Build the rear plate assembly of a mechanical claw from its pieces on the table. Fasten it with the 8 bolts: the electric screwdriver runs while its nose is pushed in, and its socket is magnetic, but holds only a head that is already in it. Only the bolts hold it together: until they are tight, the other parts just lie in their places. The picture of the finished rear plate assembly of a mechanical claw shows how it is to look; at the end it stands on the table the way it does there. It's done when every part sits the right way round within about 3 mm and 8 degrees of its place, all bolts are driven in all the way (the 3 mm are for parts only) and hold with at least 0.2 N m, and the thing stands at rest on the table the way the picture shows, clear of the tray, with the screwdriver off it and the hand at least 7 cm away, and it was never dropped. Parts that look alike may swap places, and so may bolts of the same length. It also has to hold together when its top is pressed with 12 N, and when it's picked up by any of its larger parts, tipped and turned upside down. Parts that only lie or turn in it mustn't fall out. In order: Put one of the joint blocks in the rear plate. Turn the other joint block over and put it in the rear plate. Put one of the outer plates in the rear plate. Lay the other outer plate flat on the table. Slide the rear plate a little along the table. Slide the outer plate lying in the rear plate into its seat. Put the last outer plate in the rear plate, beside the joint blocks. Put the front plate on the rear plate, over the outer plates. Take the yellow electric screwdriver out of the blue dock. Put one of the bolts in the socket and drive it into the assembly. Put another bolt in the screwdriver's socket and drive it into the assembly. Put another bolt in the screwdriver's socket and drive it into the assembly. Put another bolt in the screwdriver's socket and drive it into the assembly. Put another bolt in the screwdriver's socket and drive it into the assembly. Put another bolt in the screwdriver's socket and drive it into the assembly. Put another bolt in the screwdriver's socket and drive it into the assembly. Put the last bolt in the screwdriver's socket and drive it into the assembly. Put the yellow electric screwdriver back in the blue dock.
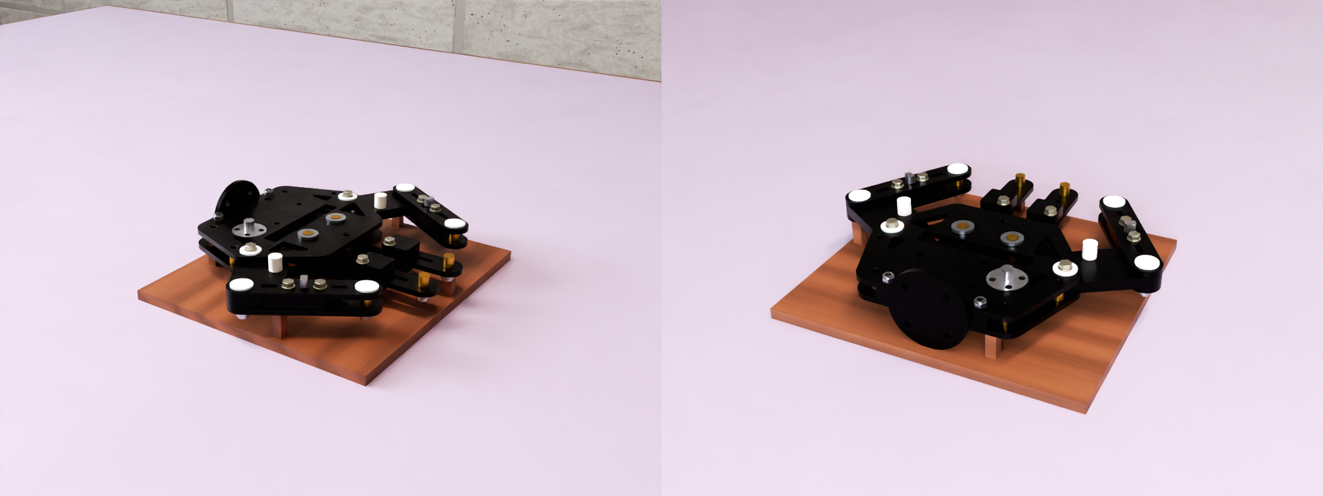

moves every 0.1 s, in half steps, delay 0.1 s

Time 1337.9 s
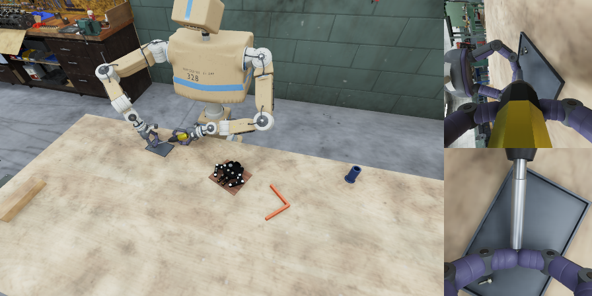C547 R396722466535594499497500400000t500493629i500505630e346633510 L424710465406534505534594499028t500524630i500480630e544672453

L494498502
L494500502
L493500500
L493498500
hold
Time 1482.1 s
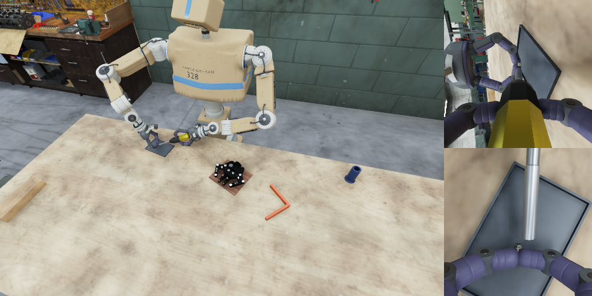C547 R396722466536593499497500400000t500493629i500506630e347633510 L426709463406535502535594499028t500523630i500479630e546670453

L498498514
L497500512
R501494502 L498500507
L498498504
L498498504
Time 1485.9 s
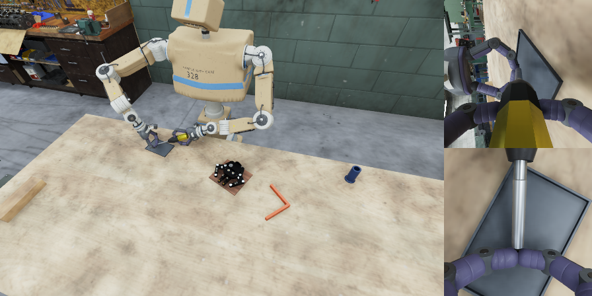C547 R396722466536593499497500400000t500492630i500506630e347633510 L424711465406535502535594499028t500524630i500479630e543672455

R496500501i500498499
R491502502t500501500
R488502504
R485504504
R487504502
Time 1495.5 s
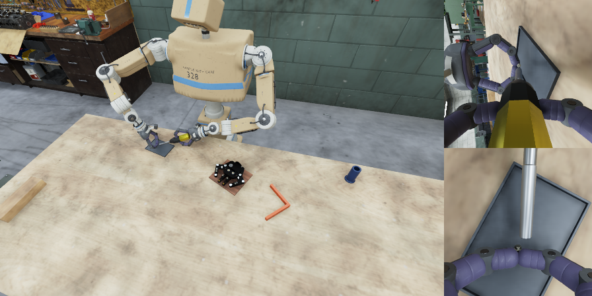C547 R396722466536593499497500400000t500493630i500506630e347633510 L427710463406535503535594499028t500524630i500479630e546669452

hold
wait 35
L499496506
L499496508
L497496510
L496498508
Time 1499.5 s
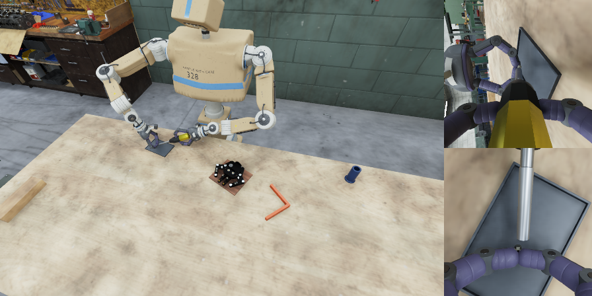C547 R396722466536593499497500400000t500493630i500506630e347633510 L426710464406535503535594499028t500524630i500479630e545670453

R501494502 L495498504
L497498502
L498498501
L497498502
L496498501
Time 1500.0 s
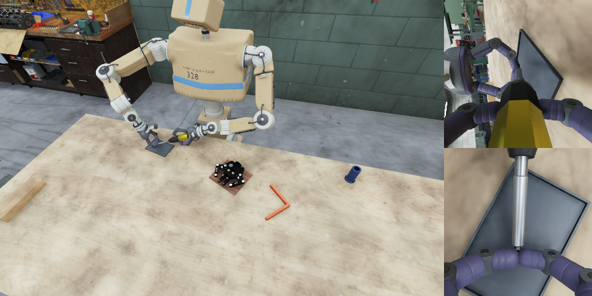C547 R396722466536593499497500400000t500493630i500506630e347633510 L425710465406535503535594499028t500524630i500479630e544670453

hold
L498498501
L496498501
L494500502
L491498502
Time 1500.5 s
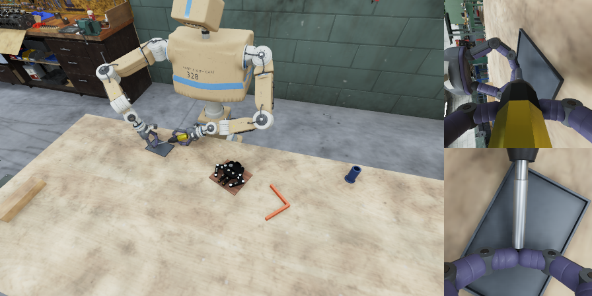C547 R395722466536593499497500400000t500493630i500507631e347633510 L423711465406535503535594499028t500524630i500479630e543671454

L491500502
hold
hold
L497498502
hold
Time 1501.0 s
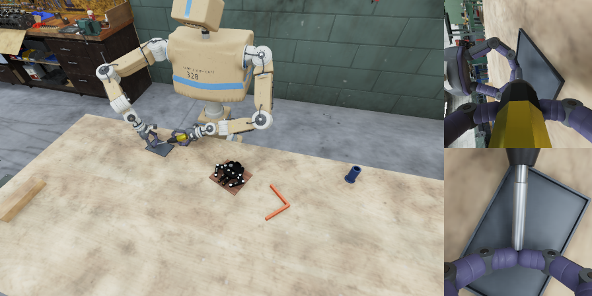C547 R395722466536593499497500400000t500492631i500506630e347633510 L422711465406535503535594499028t500524630i500479630e542671454

hold
Rt500505497 L501496502
R510496500 L504494502
L505492504500500500500
Ri500494497 L505492504
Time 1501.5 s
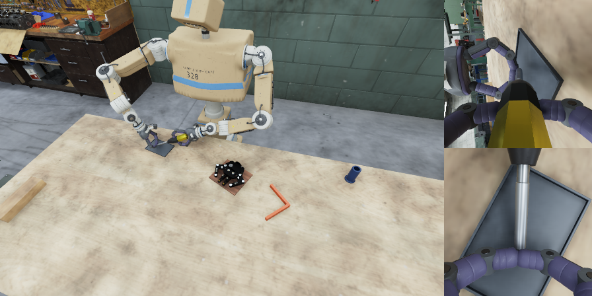C547 R396722466536593499497500400000t500494630i500505629e347633510 L423711465406535503535594499028t500524629i500479630e543671454

hold
Rt500502498i500496498
hold
L501496502
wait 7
Rt500502499i500497499
Ri500498499
R501498502
R500500503
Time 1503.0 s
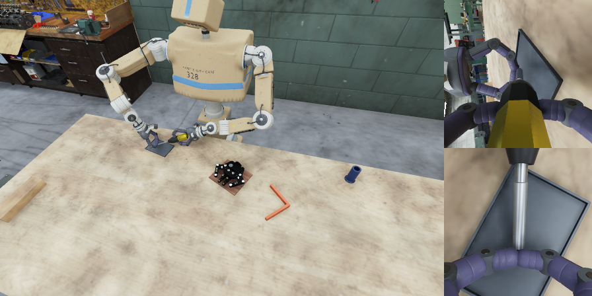C547 R396722466536593499497500400000t500494630i500505630e347633510 L424711465406535503535594499028t500524630i500479630e543671454

R497500502
R493500500t500501499e502494496
R488502501i500499500
R487504502
R487506502
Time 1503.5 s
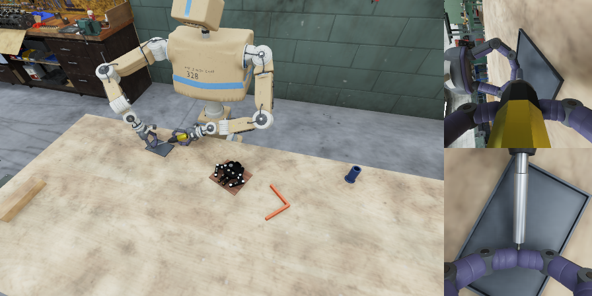C547 R393723466536593499497500400000t500493630i500505630e347633510 L423711465406535503535594499028t500524630i500479630e543670454

R488502501
R493500500
hold
hold
hold
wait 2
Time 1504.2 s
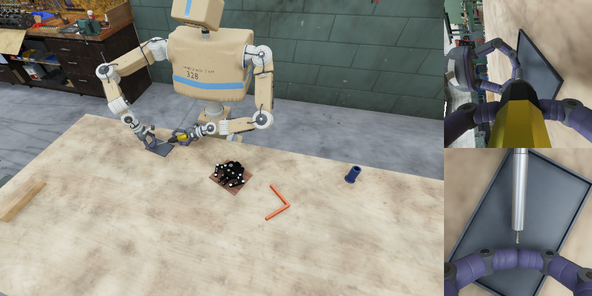C547 R391724466536593499497500400000t500493630i500505630e347633511 L423711465406535503535594499028t500524630i500479630e543670454

hold
hold
hold
hold
hold
hold
hold
hold
hold
hold
hold
hold
hold
hold
hold
hold
hold
hold
hold
Lt500483491
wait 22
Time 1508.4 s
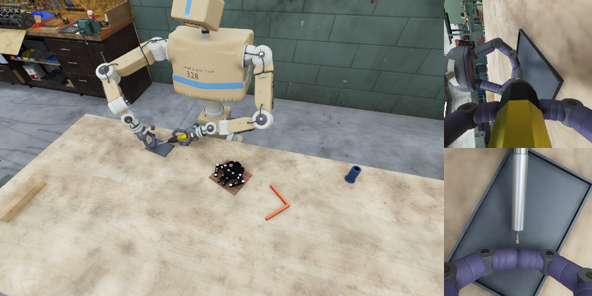C547 R391724466536593499497500400000t500493630i500505630e347633511 L423711465406535503535594499028t500524630i500479630e543670454

hold
hold
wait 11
Rt500501500i500500499 L513486500
R501496502t500498500i500503500 L529472498
R503482500501500504500t500495500i500506501 L545458494500500497500
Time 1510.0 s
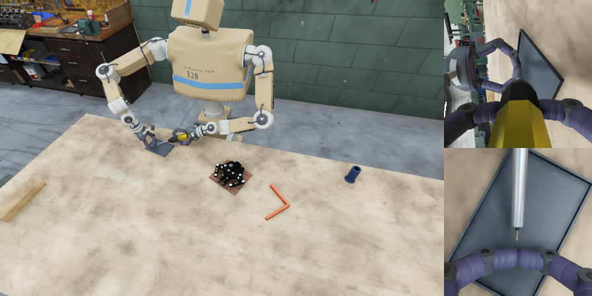C547 R391724466536593499497500400000t500493630i500506629e347633511 L426709465406535503535594499028t500524630i500479630e546669453

R504462499500500507500i500506501 L556450488500500493500
R506436501500500517500 L564450475499500486500
R505416504500500527500 L568454461500500480500i500523487e547430452
R504404502501500534500e518426454 L572458449499500476500
R504402502502500536500e532402443 L573462440498500471500
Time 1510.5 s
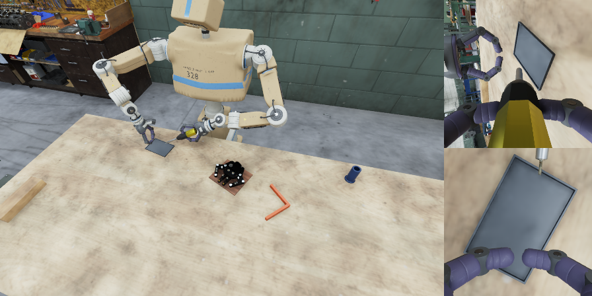C547 R392710466522598499497499400006t500488630i500511630e346626509 L441698458411546503546589499028t500524630i500479630e557659446

R502416503502500533500e537406450 L570464440499500468500
R502436503501500524500e536424461 L569462436499500468500
R501466504504500515500 L570472437499500466500
R501482502 L566468438499500468500
L563470438499500468500
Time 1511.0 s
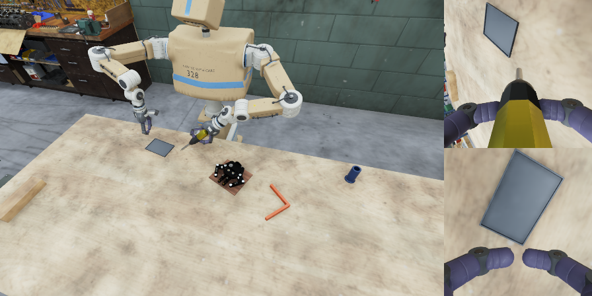C547 R392695466501600500497500400006t500488630i500512631e353607499 L459691442427568502568573498028t500524630i500479630e565635437

L559470436499500468500
L560472437499500466500
L560474443499500466500
L560476443498500467500
L558480441498500467500
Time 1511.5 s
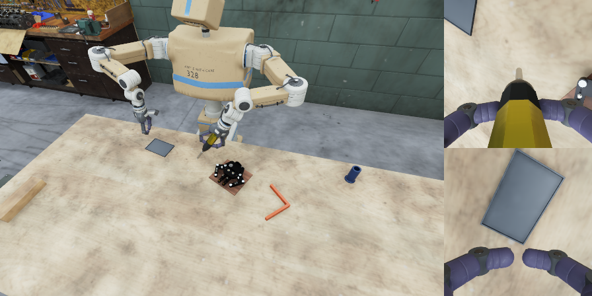C547 R391694466501600500497500400006t500488630i500512631e354606498 L477685425451587502587549497028t500524630i500479630e564616434

L560480440498500467500
L558480441499500468500
L557482442499498468500e458454497
Re503498500 L556486441498498467500e446446498
R500498503 L554486442498500467500e437444502
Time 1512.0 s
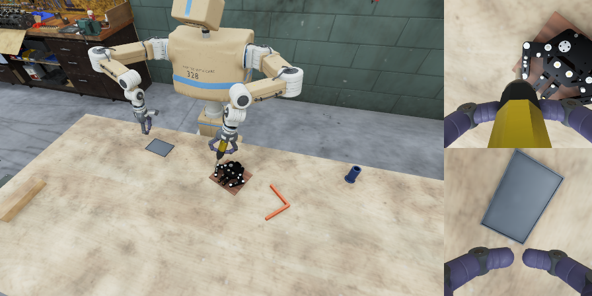C547 R391695466501600500497500400006t500488630i500512631e354607499 L492682409478597502597522497028t500524630i500479630e556605433

L554484442498500467500e429444506
L552490446498498471500e435460506
L550496450496498478500
L546506461498500487500
L538514474
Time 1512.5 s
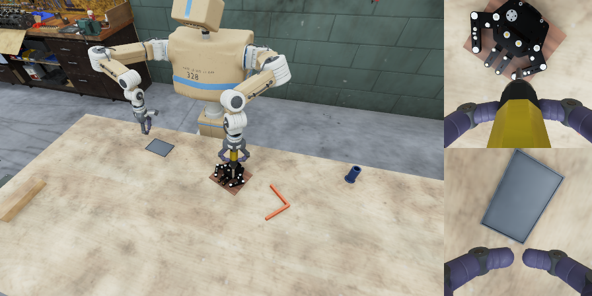C547 R391695466501600500497500400006t500488630i500512631e354606499 L506682395499600501600501497028t500523630i500479630e544597434

L526510485
L512502496
L504496502499500498500
hold
hold
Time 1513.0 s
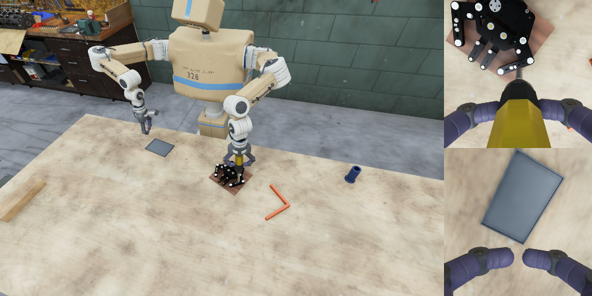C547 R391694466501600500497500400006t500488630i500512631e354606499 L509684393500600501600500497028t500523630i500479630e544598434

hold
hold
hold
hold
hold
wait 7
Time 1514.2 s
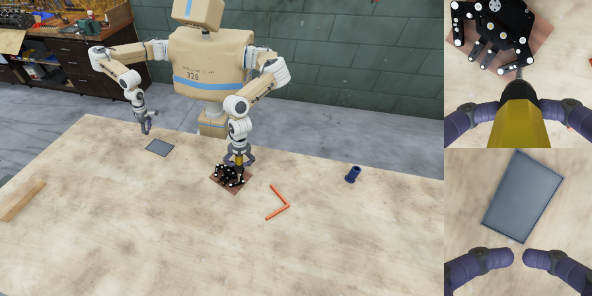C547 R391694466501600500497500400006t500488630i500512631e354606499 L509684393500600501600500497028t500523630i500479630e544598434

hold
hold
hold
hold
hold
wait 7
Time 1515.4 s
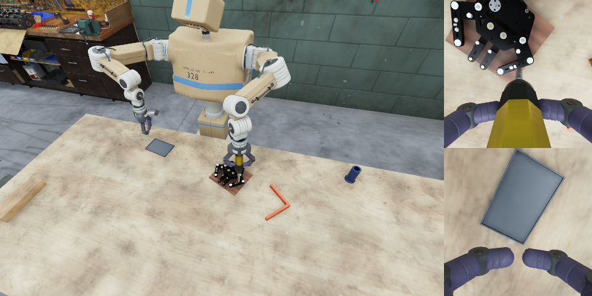C547 R391694466501600500497500400006t500488630i500512631e354606499 L509684393500600501600500497028t500523630i500479630e544598434

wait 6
L501496504
L500498507
L500500510
L500502510
L502502506
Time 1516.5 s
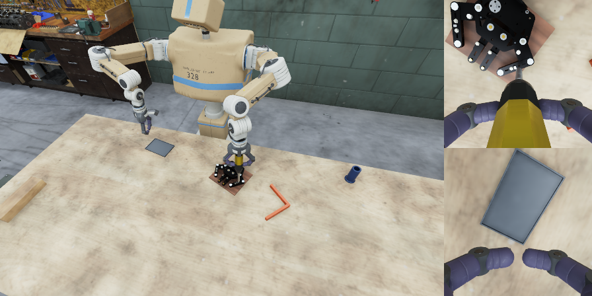C547 R391694466501600500497500400006t500488630i500512631e354606499 L509685394500600501600500497028t500523630i500479630e545598434

L502502503
L502500503
L501500504
hold
L502498503
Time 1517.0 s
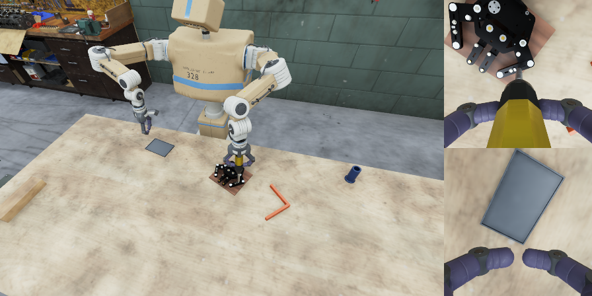C547 R391694466501600500497500400006t500488630i500512631e354606499 L509686394500600501600500497028t500523630i500479630e545599433

L501498502
hold
hold
hold
hold
hold
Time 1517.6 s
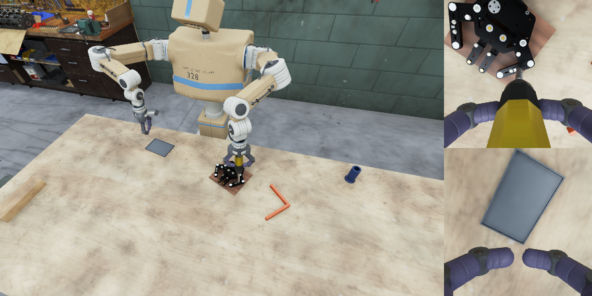C547 R391695466501600500497500400006t500488630i500512631e354606499 L509686394500600501600500497028t500523630i500479630e545599433

hold
hold
hold
hold
hold
hold
hold
Li500523486
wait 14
L501494504
hold
L501492502
hold
L500494503
L499496506
L499498506
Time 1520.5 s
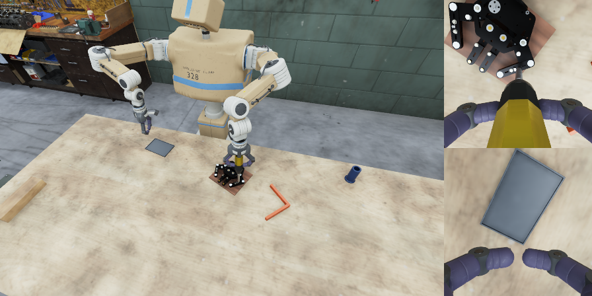C547 R391694466501600500497500400006t500488630i500512631e354606499 L509686394500600501600500497028t500523630i500479630e545599433

L501500504
hold
hold
L501498502t500484492
hold
hold
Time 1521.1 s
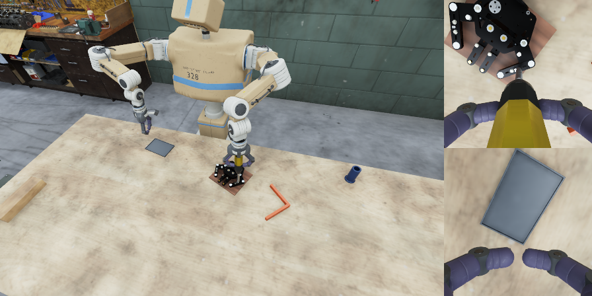C547 R391694466501600500497500400006t500488630i500512631e354606499 L509686394500600501600500497028t500523630i500479630e544600433

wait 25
L502496503
L502494503
L504492505
hold
hold
L501496504
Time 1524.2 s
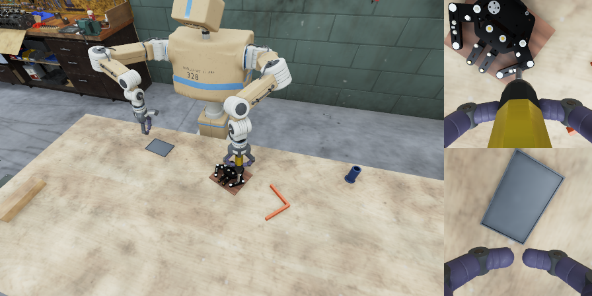C547 R391694466501600500497500400006t500488630i500512631e354606499 L509686394500600501600500497028t500523630i500479630e545599433

L501498504
L501500504
hold
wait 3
L501496502
hold
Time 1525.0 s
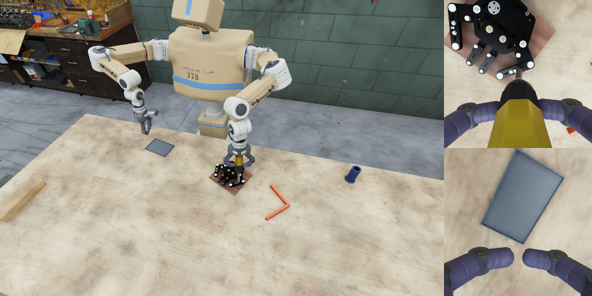C547 R391694466501600500497500400006t500488630i500512631e354606499 L509687394500600501600500497028t500523630i500479630e545600433

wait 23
L501496504
L501500504
hold
L502500503
L500500503
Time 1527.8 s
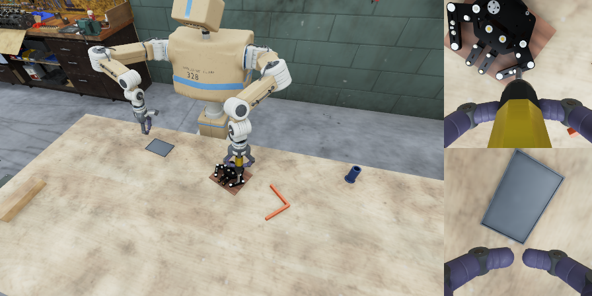C547 R391694466501600500497500400006t500488630i500512631e354606499 L509688395500600501600500497028t500523630i500479630e545600433

L501500504
L501500504
L502500503
hold
hold
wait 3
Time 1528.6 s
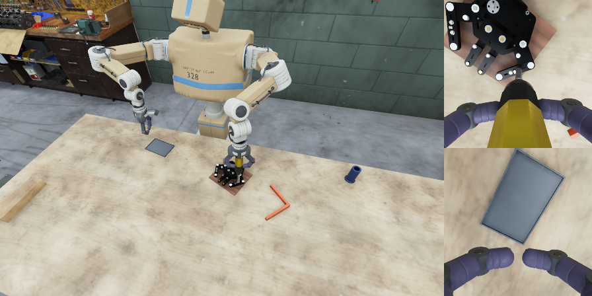C547 R391695466501600500497500400006t500488630i500512631e354606499 L509688395500600501600500497028t500523630i500479630e545601433

Le498522494
hold
hold
L500500503
hold
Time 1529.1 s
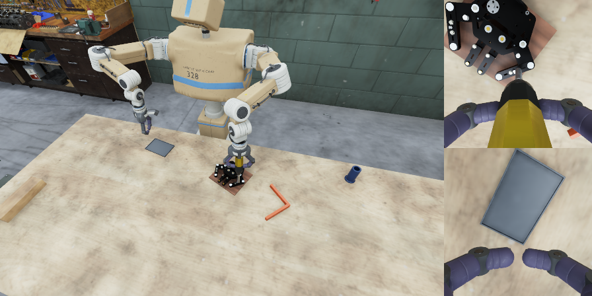C547 R391695466501600500497500400006t500488630i500512631e354606499 L509688395500600501600500497028t500523630i500479630e546603432

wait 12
Lt500486494i500520489
L502500503t500490496i500515493
L502502503t500493497i500511495
Lt500494498i500508496
Lt500495498i500507497
Lt500496499i500506498
L501502502t500497499i500505498
